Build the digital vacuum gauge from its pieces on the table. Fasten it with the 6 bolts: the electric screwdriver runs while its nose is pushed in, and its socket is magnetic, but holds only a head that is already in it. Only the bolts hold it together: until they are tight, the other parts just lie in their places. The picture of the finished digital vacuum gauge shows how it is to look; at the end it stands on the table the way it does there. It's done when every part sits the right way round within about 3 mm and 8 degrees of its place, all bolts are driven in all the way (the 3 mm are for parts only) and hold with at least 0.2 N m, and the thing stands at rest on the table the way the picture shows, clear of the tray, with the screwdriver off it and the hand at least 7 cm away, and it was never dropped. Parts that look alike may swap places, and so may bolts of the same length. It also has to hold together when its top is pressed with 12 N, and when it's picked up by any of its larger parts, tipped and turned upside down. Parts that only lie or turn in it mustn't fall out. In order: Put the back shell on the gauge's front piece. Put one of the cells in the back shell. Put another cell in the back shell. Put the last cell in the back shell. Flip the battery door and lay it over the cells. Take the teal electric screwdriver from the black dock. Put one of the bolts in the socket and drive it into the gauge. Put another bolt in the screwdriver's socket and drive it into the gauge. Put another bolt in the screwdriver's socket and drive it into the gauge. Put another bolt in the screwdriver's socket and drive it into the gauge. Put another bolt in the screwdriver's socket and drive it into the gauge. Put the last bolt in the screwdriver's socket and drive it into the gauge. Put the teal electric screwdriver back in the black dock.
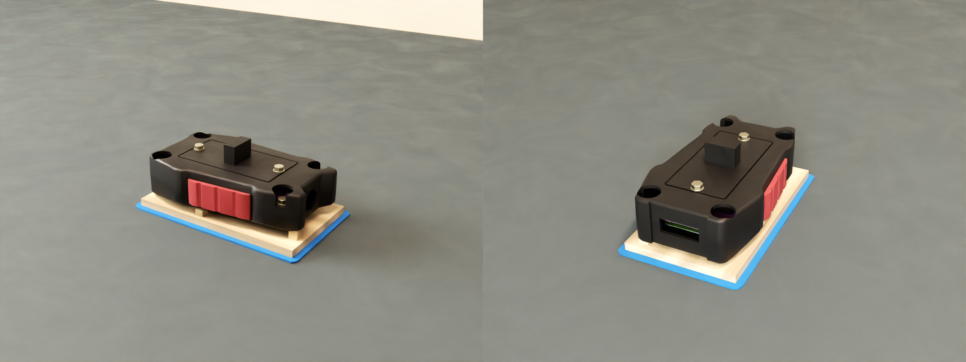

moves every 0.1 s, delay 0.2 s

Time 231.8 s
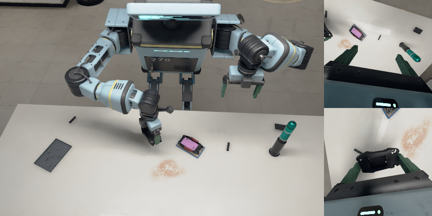C551 R491744412500600501551501414103e419690439 L573687418500600500600500495110e632667453

R546501488500484499500
R544502490500485499500
R538503492499487500500
R531504492499489500500
R522504494499492500500
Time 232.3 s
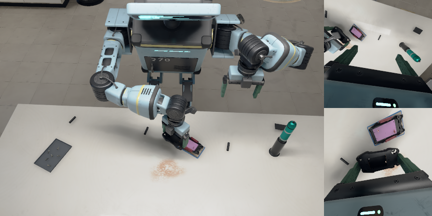C551 R516744406500600501574501433103e445690434 L573687418500600500600500495110e632667453

R514503497500496499500
R507502498500498499500
hold
hold
hold
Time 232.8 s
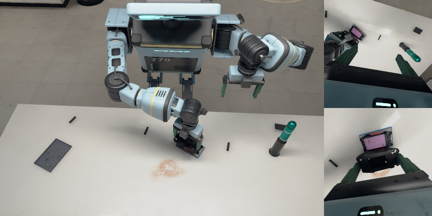C551 R527746403500600500582500443103e456691434 L573687418500600500600500495110e632667453

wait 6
R500500501
R501501502
R502504503
R504508505
R506511508
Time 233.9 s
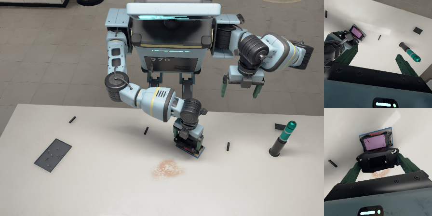C551 R527747403500600500582500443103e456691434 L573687418500600500600500495110e632667453

R508514511
R509515512
R508514511
R505512508
R503510505
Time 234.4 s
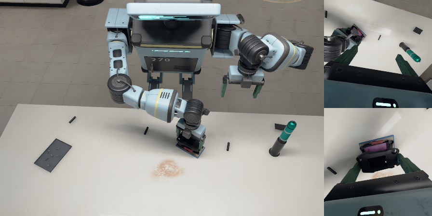C551 R531753408500600500582500443103e458695435 L573687418500600500600500495110e632667453

R502507503
R502505502
R501503501
hold
hold
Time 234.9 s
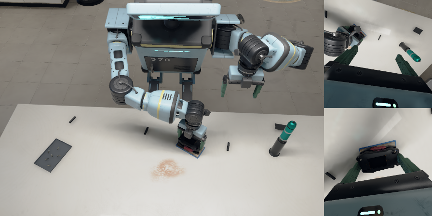C551 R533757411500600500582500443103e460697435 L573687418500600500600500495110e632667453

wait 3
R500502500
R500504500
R500505500500501500500
R500505500
R500500500
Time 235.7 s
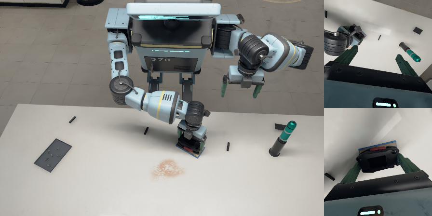C551 R533759411500600500582500443103e460698435 L573687418500600500600500495110e632667453

hold
R500500500
hold
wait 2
R500501500
R500502500
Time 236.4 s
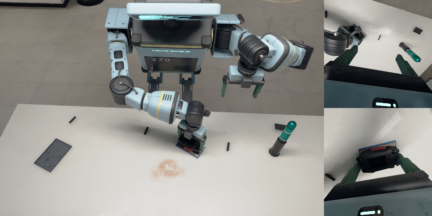C551 R533759411500600500582500443103e460698435 L573687418500600500600500495110e632667453

R500503500
hold
R500504500500500501500
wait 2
R500503500
R500503499
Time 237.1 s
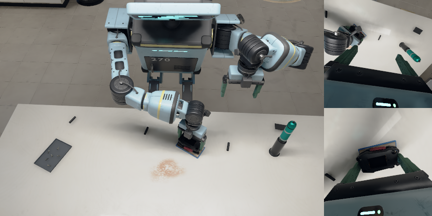C551 R533759411500600499582500442103e460698435 L573687418500600500600500495110e632667453

R499503499
R498504500
R498503501
R499503502
R499504502
hold
R499504503
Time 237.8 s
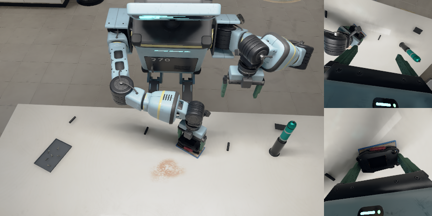C551 R533759410500600499582500443103e460698435 L573687418500600500600500495110e632667453

R500504503
hold
R500503502
hold
R500504501
R500504500
R499504500
R498503499
hold
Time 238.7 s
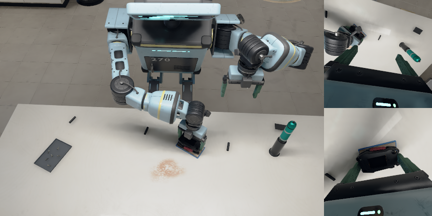C551 R533759411499600500582500443103e460698435 L573687418500600500600500495110e632667453

R497504499
R496504499
R495504500
hold
R495504501
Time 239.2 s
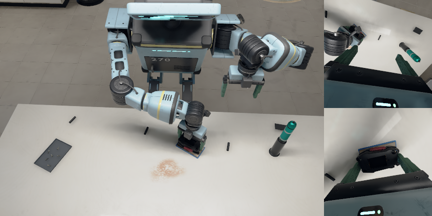C551 R533759410500600500582500443103e460698435 L573687418500600500600500495110e632667453

R494504502
R494504502500500501500
R496504501
R499504500
R500504500
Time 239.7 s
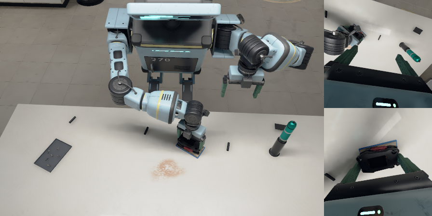C551 R532759411501600499582499443103e458698435 L573687418500600500600500495110e632667453

R500504499
R501504499500499500500
hold
R500503500
R501503500
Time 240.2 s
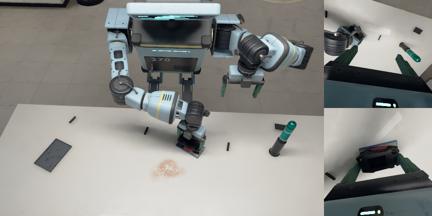C551 R532759411499600500583501444103e460698435 L573687418500600500600500495110e632667453

R502503501
R502504501
R502504501
R503503500
hold
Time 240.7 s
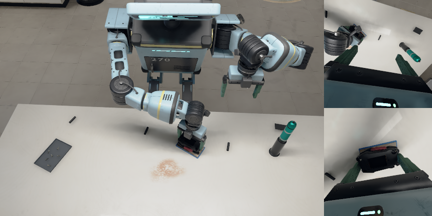C551 R532759411499600500583501444103e460698435 L573687418500600500600500495110e632667453

R504503500
hold
R505503498
hold
R506503497
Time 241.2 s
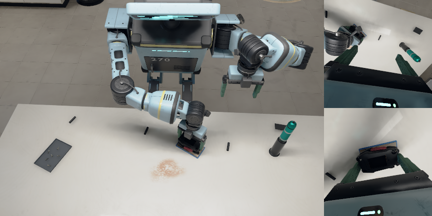C551 R533759411498600500582501443103e461698435 L573687418500600500600500495110e632667453

R503503498499499499500
R501503499500499500500
R501504499501500500500
R500504499501501501500
R500505500501501501500
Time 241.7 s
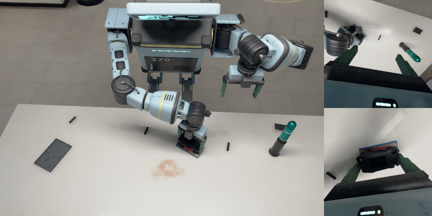C551 R533759411497600501582503443103e461698435 L573687418500600500600500495110e632667453

hold
R499504500501500501500
hold
hold
R500503501
hold
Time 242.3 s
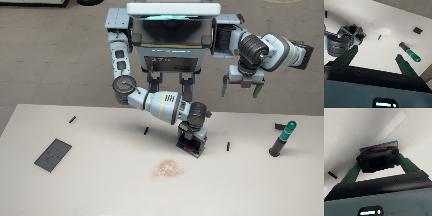C551 R532759411495600503582506443103e463698436 L573687418500600500600500495110e632667453

R500503500500500500500
R500504500
hold
hold
R499503499
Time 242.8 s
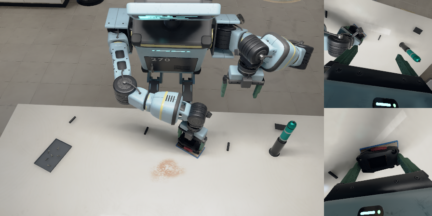C551 R532759411495600504582506443103e463698436 L573687418500600500600500495110e632667453

R499503500
R498503500
R498503501
R499504502
hold
R499503502
R500503503
R501504503
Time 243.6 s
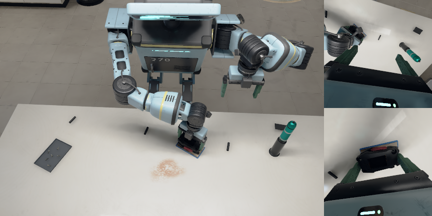C551 R532759411495600503582506443103e463698435 L573687418500600500600500495110e632667453

hold
R501504502
R502503501
R501504500
R501503498
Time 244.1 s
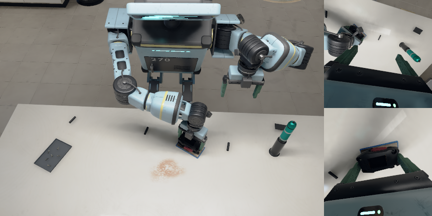C551 R533759411495600503582506443103e463698436 L573687418500600500600500495110e632667453

hold
R500504497
R499504496
R498503495
hold
R497503495
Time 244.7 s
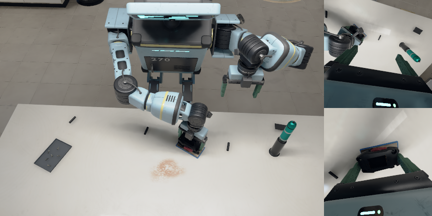C551 R533759411495600504582507443103e464698436 L573687418500600500600500495110e632667453

R497504495
R496504495
R495503495
R494503496
hold
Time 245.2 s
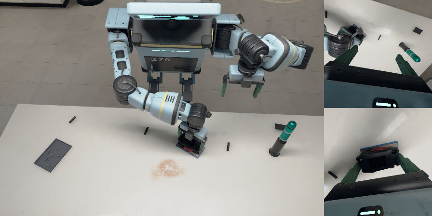C551 R532759411495600505582506444103e463698436 L573687418500600500600500495110e632667453

R495504497498501501500
R496504498498499501500
R498504499499498501500
R500504501500497501500
R501504501
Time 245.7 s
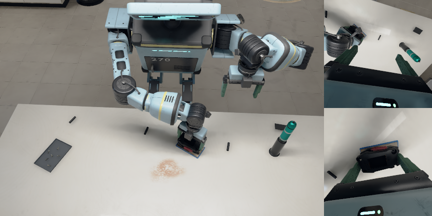C551 R532759411496600504583505444103e462698435 L573687418500600500600500495110e632667453

hold
R502504500
hold
R501503501
hold
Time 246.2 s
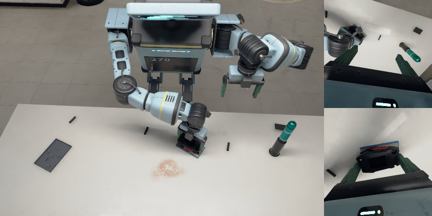C551 R532759411494600504584507447103e463698436 L573687418500600500600500495110e632667453

R502503502
R503503503
hold
R504504503
R503503501
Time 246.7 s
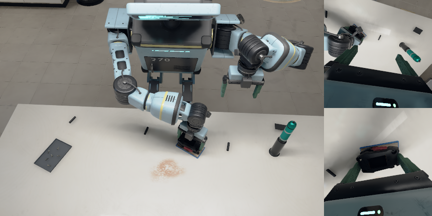C551 R532759411494600503584507447103e463698436 L573687418500600500600500495110e632667453

R503504500
R504503499
R504503498
R505504497
R504503496
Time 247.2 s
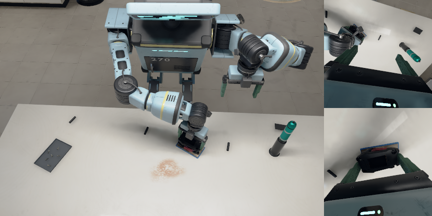C551 R533759411494600504584507446103e464698436 L573687418500600500600500495110e632667453

R501501499500500500500
hold
hold
hold
hold
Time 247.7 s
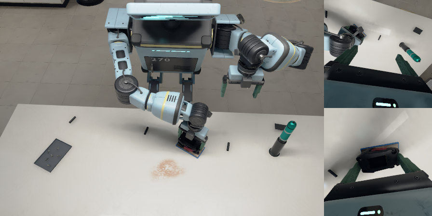C551 R533759411493600504584508446103e464698436 L573687418500600500600500495110e632667453

hold
R501501499
R501501498
hold
R500501497
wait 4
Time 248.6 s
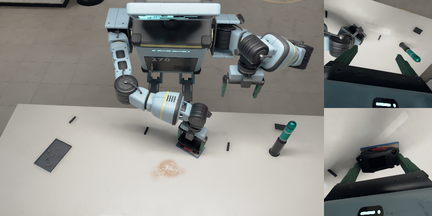C551 R532759411493600505584508446103e464698436 L573687418500600500600500495110e632667453

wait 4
R501502498
R501503498
hold
hold
R500504499
hold
R500503499
R499503500
hold
R500503499
hold
R500504500
R500504499
R501503498
R500503498
R499503498
